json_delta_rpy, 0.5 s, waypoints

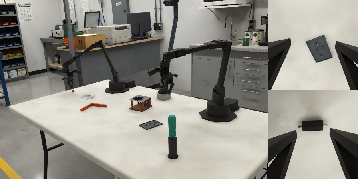R 321 -765 45, -12 7 -99, -53 -85 0, 46. L 307 286 187, 1 -1 -100, 60 80 0, 62. Camera 1430 1217 632, -65 -70 -28, -72 69 -6

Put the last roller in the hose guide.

{"right": {"position": {"x": 2.9, "y": -1.8, "z": -21.2}, "rotation": {"roll": -0.3, "pitch": -0.3, "yaw": 0.2}, "grip": 0.66}, "left": {"position": {"x": 0.0, "y": 0.0, "z": -0.1}}}
